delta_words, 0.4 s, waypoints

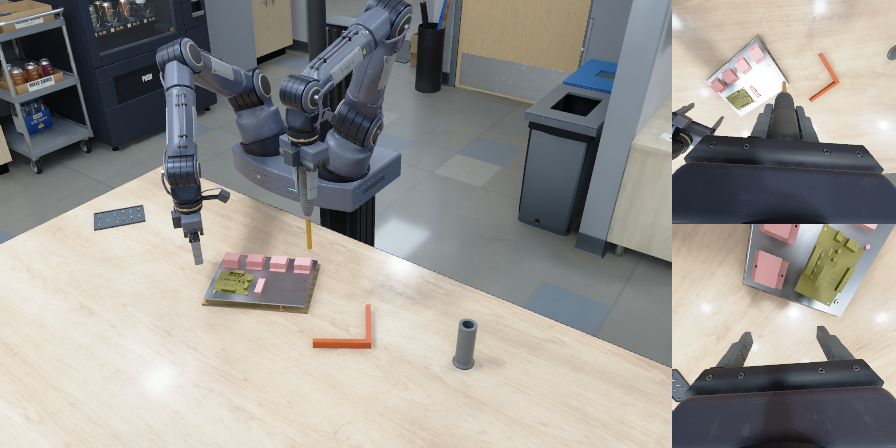R -368 905 1291, 0 100 3, 26 3 -96, 93. L -78 687 1197, 0 100 0, 69 0 -73, 31. Base. Camera 1007, -1 54 84, 100 2 0

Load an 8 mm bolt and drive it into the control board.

R right 86 down 11 near 52 tipaway 1 cw 27 tipleft 1 open 5 L up 1 close 31 B500500500
